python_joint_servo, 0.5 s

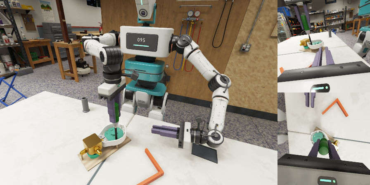R joints 89 -5 -89 50 -92 90 -36, 545 39 190, -1 1 -100, 100 2 -1, 33. L joints 37 50 -63 59 -24 79 -119, 446 199 93, 1 -99 -15, -100 -1 0, 14. Torso joints 391. Base. Camera 933 280 540, -84 -30 -45, -36 93 4
right.servo_j([1.545, -0.081, -1.545, 0.880, -1.607, 1.573, -0.625])
right.gripper.move(0.033)
left.servo_j([0.647, 0.865, -1.108, 1.026, -0.421, 1.378, -2.078])
left.gripper.move(0.014)
torso.move(0.391)
base.move(0.000, 0.000, 0.000)

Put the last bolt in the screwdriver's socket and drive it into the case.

right.servo_j([1.533, -0.079, -1.553, 0.885, -1.611, 1.563, -0.624])
right.gripper.move(0.000)
left.servo_j([0.647, 0.865, -1.108, 1.026, -0.421, 1.378, -2.077])
